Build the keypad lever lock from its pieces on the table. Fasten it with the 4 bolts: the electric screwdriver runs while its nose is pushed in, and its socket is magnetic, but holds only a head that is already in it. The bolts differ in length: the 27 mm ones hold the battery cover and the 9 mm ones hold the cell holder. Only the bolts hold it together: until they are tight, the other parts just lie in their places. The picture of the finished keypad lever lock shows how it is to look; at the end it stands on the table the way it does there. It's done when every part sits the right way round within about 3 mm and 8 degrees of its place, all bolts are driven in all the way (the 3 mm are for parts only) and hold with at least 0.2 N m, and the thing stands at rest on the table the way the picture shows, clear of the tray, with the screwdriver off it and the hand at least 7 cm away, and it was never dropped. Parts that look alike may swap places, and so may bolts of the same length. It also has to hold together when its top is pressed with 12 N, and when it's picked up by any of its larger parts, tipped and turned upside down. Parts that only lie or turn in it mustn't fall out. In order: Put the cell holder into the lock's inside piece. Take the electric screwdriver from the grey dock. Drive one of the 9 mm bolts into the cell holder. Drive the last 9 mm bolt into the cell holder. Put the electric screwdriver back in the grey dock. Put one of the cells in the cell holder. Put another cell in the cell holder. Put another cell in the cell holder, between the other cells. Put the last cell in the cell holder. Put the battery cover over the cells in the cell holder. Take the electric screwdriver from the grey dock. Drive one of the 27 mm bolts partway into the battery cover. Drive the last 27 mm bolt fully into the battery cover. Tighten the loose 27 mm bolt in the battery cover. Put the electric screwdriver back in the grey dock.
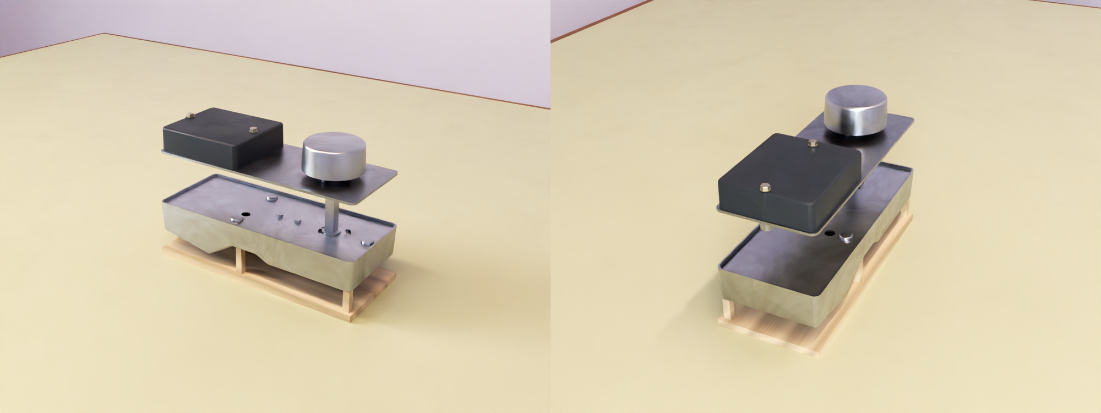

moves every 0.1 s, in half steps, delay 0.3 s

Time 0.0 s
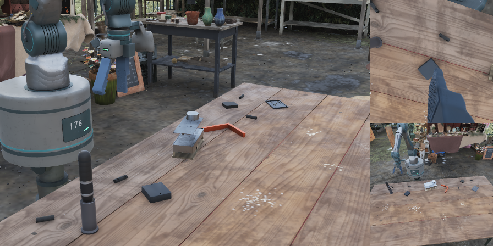C520 R454593573500600500549500587090e401474629

R499498503
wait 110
B500501500
B501506500
B502515500
B504526500
B505536501
B506546501
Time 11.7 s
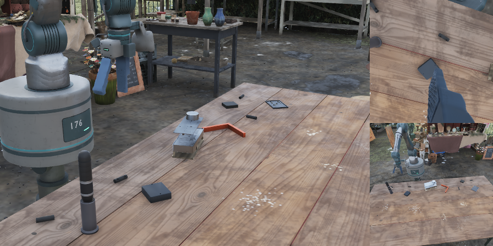C520 R455593574500600501549499587090e402474631

B507553501
B509560501
B510565501
B510570501
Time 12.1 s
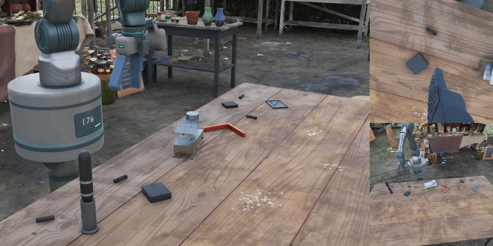C520 R466593589500600501549500587090e413474645

B510572501
B510573501
B510572501
B510570501
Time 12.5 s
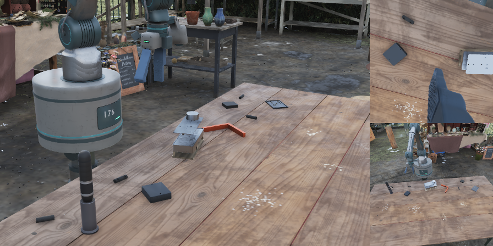C520 R483593611500600501548500587090e430474667

B509567501
B509562501
B508555501
B507546501
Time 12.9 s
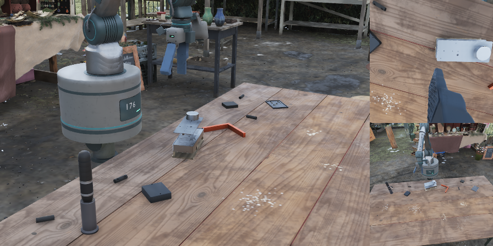C520 R501593635500600500548500588090e447474690

B505538500
B504528500
B503518500
B501508500
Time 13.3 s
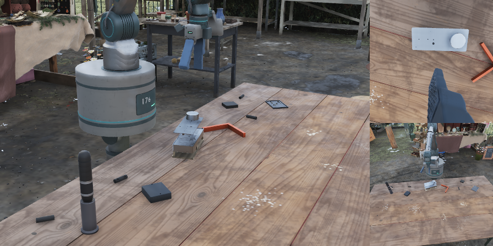C520 R513593651499600500548500588090e459474706

hold
hold
hold
hold
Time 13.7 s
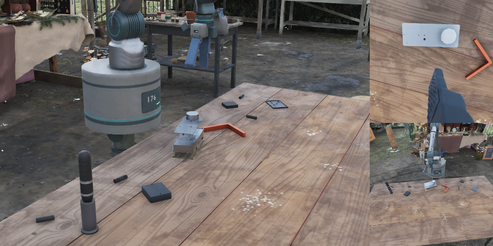C520 R516593654500600500548500588090e462474710

hold
hold
hold
hold
hold
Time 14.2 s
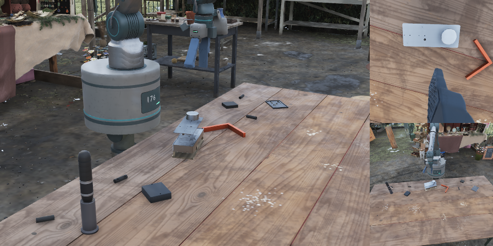C520 R516593654500600500548500588090e462474710

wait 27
E496507
E483529
E464561
E448589
E442600
E449587
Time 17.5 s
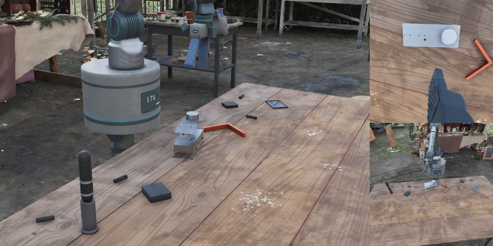C520 R516593654500600500548500588090e462474710

E466557
hold
hold
hold
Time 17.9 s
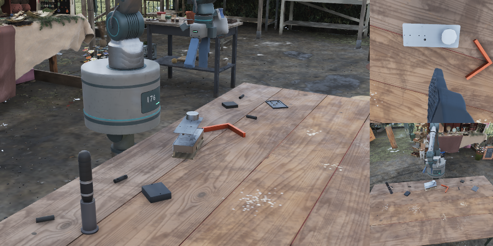C520 R516593654500600500548500588090e462474710

hold
hold
hold
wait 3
R500498509502496499500
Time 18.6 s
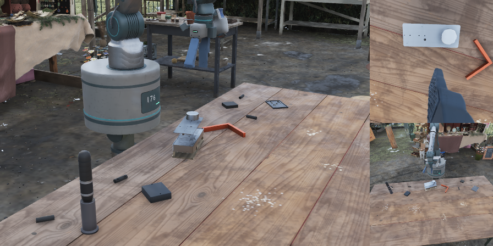C520 R516593654500600500548500588090e462474710

R505500525504490500500
R509504543507482501500
R515508560509472500500
R519512568513466498496
R520514572514464498500
R519514572514464497496
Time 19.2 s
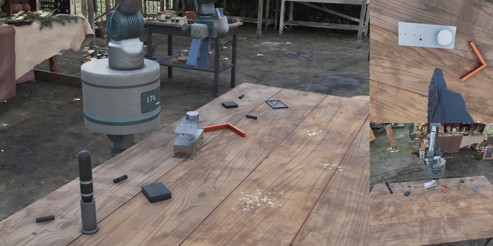C520 R518594661499600505537496593090e463473712

R517512572514464498500
R515510572516464496500
R515512572516464497500
R517510572516464496497
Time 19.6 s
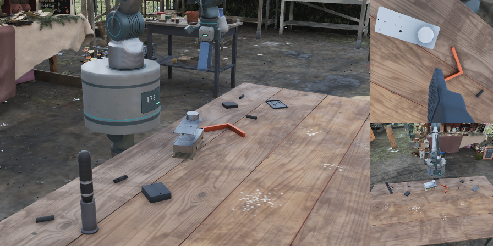C520 R522597676498599514512487598084e465474713

R519510573516464495500
R519510572516464496500
R518510569514464494500
R516510570515464493497
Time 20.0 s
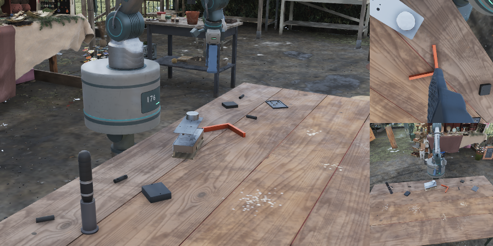C520 R525600688496597522490478597081e469474715

R512510570515464494500
R512512572515466495500
R515512570516466494500
R516510570517466493497
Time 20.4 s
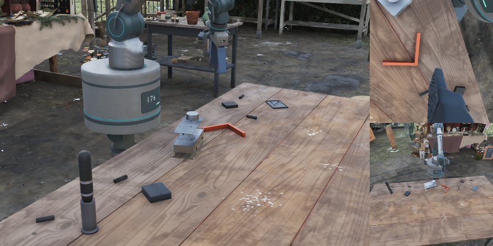C520 R529603704492595531462469587078e474476717

R515508569516464491500
R516506570517466492500
R519506571516466490500
R520506571517466491500
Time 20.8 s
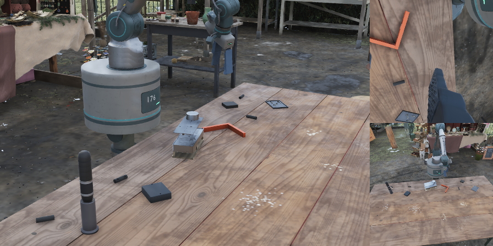C520 R532605716488592537443463573075e479478719

R516508569516466489500
R513508568517466490500
R513508568517466488500
R516508570518468489500
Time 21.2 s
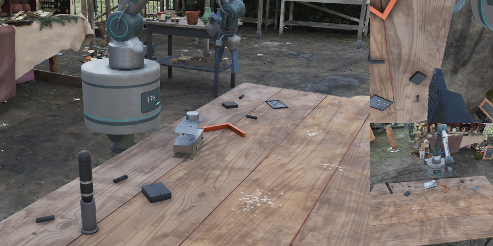C520 R537607731483588544425460552075e486481722

R515510571517468488500
R514508571519468488500
R515508574518468487500
R516508572519468486500
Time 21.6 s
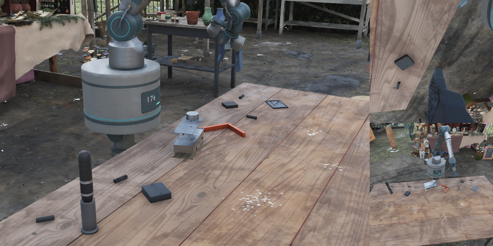C520 R540609745478585549412461528075e492484727

R517510570519468485500
R517510566519470485500
R517508567519472484500
R514508568519472484500
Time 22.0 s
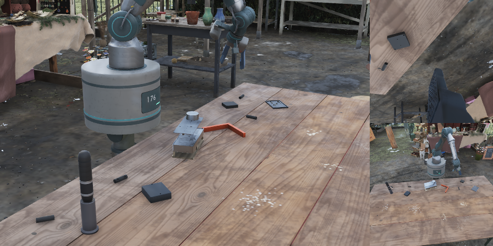C520 R544612760474580553405468502075e499488732

R515508567520472483500
R513508557517476486500
R509506541513482490500
R505504524508490494500
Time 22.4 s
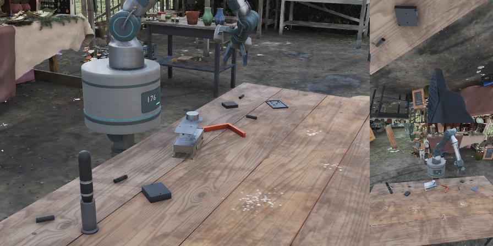C520 R548614776470576558405481475075e505493738

R500502510504496496500
hold
hold
hold
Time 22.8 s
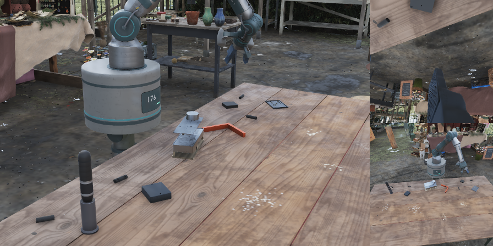C520 R550616782468574560407487466075e508496740

hold
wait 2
R498504500
R498516500e502522498
R496530500e500536498
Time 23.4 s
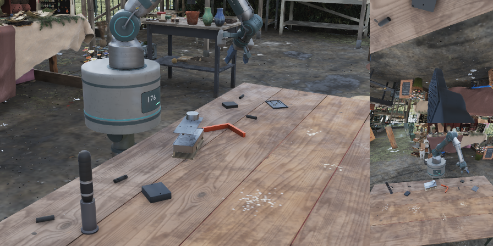C520 R550616782468573560407488466075e508496740

R496540498e498548498
R498546498e500554498
R498558498e502564498
R498566500e500572500
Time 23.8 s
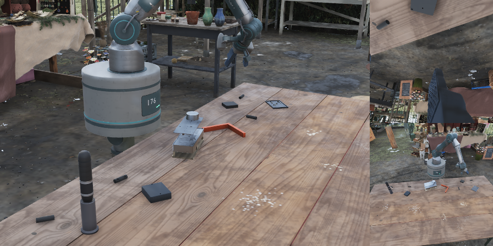C520 R550622782468573560407488466075e508502740

R496570500e498580500
R496572500e492586499
R496574500e488592499
R498572500e482594499
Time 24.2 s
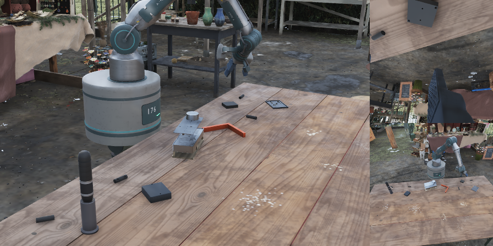C520 R550635782468573560407488466075e510514740

R498568500e474594498
R498560498e470592498
R498552498e464588498
R498544500e462580498
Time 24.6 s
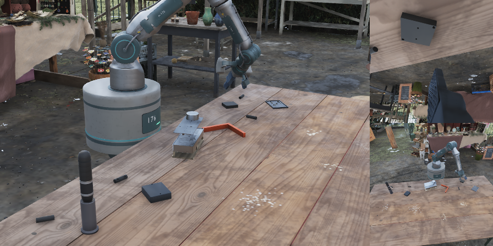C520 R550651782468573560407488466075e512527740

R498534500e462572498
R498520500e462558498
Re466542498
Re472530498
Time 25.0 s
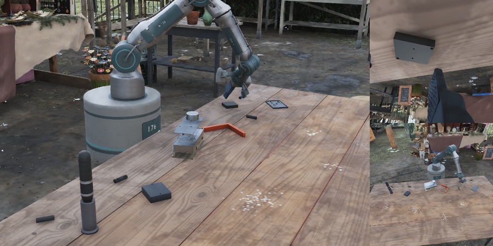C520 R550660782468573560407488466075e512537740

hold
hold
R498498500
hold
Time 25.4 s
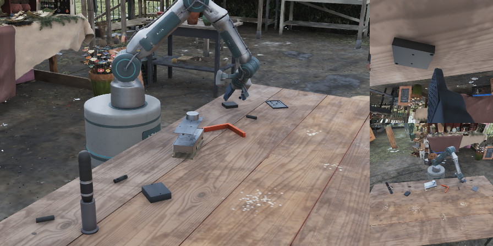C520 R550662782468574560407488466075e508541740

hold
hold
hold
hold
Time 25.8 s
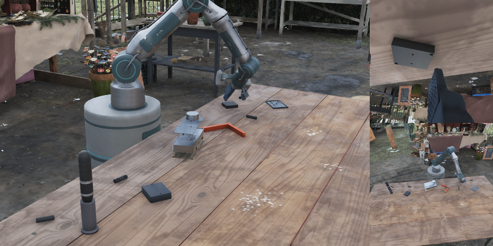C520 R550662782468573560407488466075e508541740

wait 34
R498498500500500500503
R498508500500502498503
R496522500500504498503
R494532502502504500497
R494532506
R494526508
R494520506
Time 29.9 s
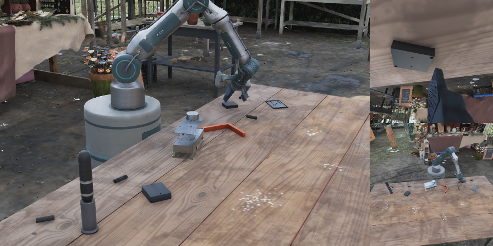C520 R550665782470574561406488468078e510543740

R494514504
hold
R498498500
hold
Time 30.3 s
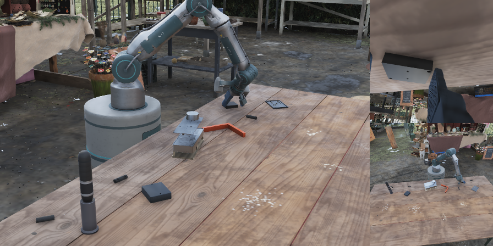C520 R549671783470573561406488468074e513546741

hold
R498496500500500498492
hold
R500494500
R500496500500500500489
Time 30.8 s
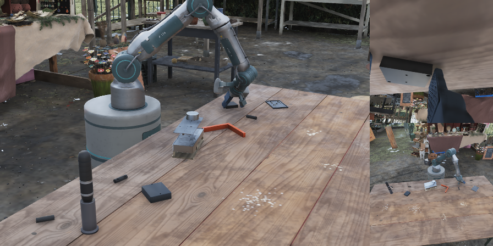C520 R549671783470573561406488468074e513546741

hold
hold
hold
hold
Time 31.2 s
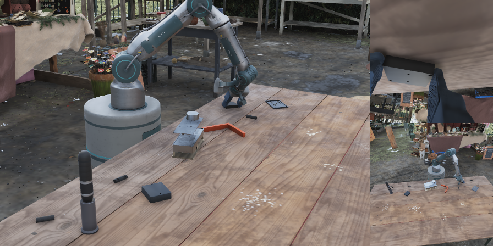C520 R549671783470573561406489468061e512546741

R496498500500500500490
hold
hold
R498496500
hold
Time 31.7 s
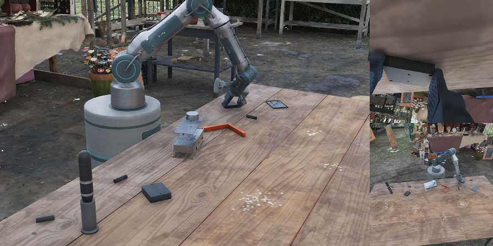C520 R549671783471573562406489468061e512546741

hold
R498498500
hold
R498486498
R498464498498500500500
R503444488492498500500
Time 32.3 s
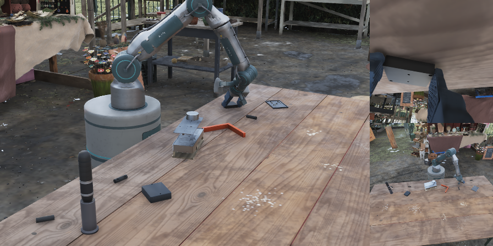C520 R549671784470573561406489468061e512546741

R508436470482498499500
R513438453472498498500
R512446441464498498500
R514458435460500497500
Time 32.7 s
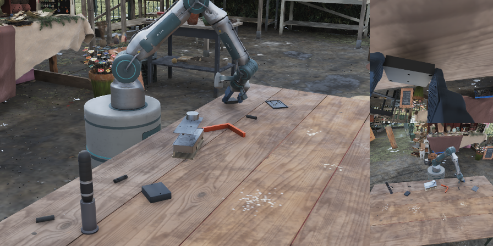C520 R550662781470577557406487468061e507540741

R516466435458500497500
R518474435458502497500
R516478435458504497500
R514482437460506498500
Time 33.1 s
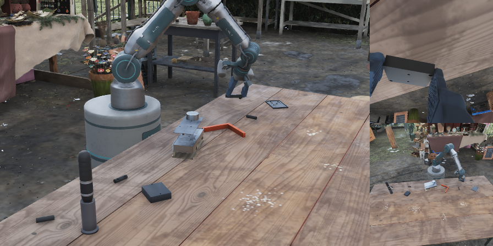C520 R554652767472590532406480473061e499533741

R513484439460506496500
R514488440458506494500
R512490442458506495500
R511492442460506493500
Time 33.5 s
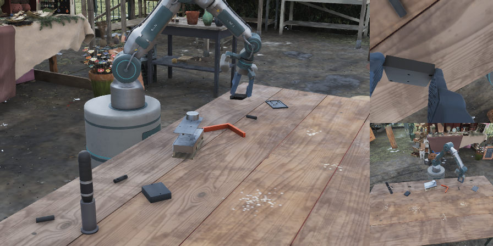C520 R557649756474596511405476482061e496531742

R515494440460506493500
R516494438460506492500
R516494442460506490500
R515496442460506488500
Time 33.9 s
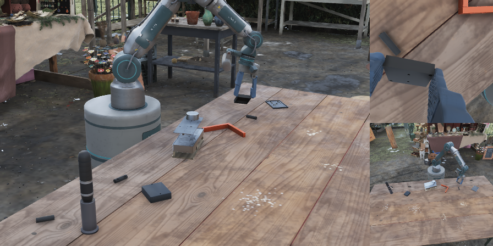C520 R560647744478596486403477493061e496531744

R513498440460506489500
R514504436460504489500
R514508435461504487500
R515514435461502486500
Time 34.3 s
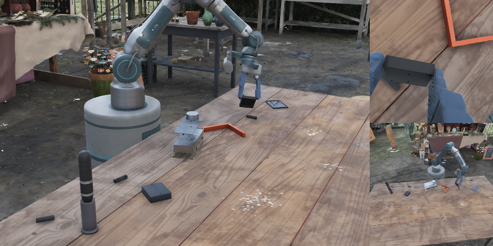C520 R564647732483591461401483503061e498532746

R514522435461502486500
R514532439463500488500
R512544447467498490500
R509548463477498492500
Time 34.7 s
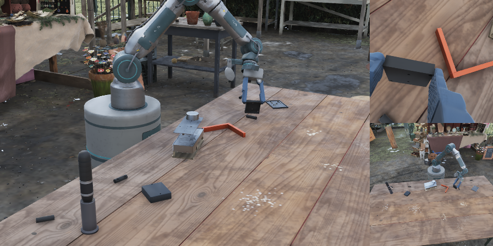C520 R567649719490578439401494509061e502536748

R502548482
R497536494
hold
R496502498500500500500
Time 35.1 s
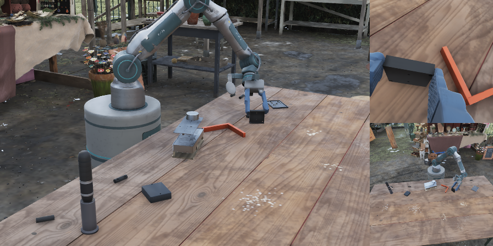C520 R569659711494568427400501509061e510544749

hold
hold
hold
hold
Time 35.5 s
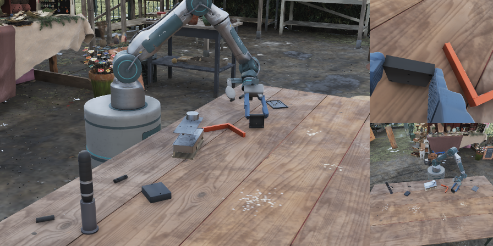C520 R569661711494568427400501509061e511545749

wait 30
R498500500
R500502500500500502500
R500504500498500504500
R500504498
R498504498
R498504498
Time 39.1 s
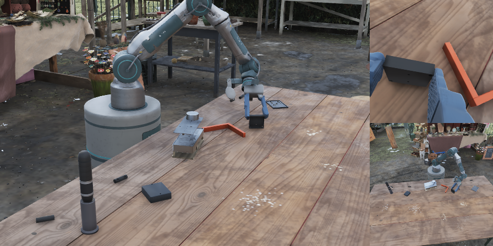C520 R569662711493568427400500509061e512546749

R496502500
R498502500
R498502500
R498498500
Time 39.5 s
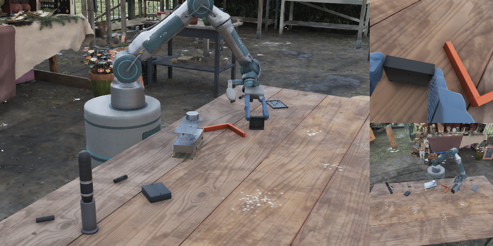C520 R569663711493567426400499509061e513547749

hold
hold
hold
hold
hold
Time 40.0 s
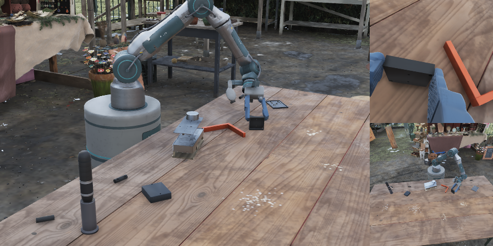C520 R569663711493567426400499509061e513547749

hold
R498498500502500500514
R498498500502498500505
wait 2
R498496498500500500507
R496496498
R494496500500502500513
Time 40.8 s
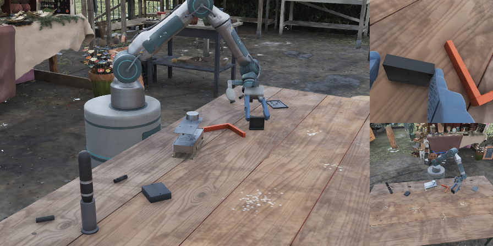C520 R570663711493568427400499508066e513547749

R490498501
R488498501500500500500
R490498499
hold
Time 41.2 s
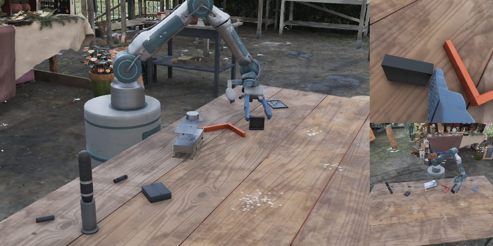C520 R568663711493568427400499509079e513547749

hold
hold
hold
hold
hold
